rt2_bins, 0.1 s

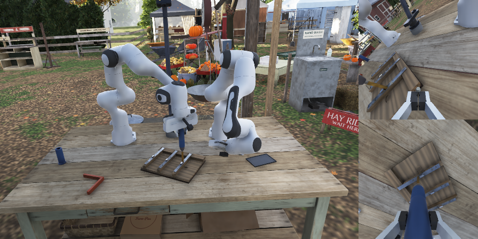R 446 68 225, 1 1 -100, 50 -87 0, 32. L 418 268 108, -70 -59 -41, -36 78 -51, 2. Camera 1645 69 798, -93 -1 -38, 1 100 -5

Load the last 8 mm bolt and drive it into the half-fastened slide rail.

0 128 128 131 128 128 128 255 129 120 131 140 148 134 255
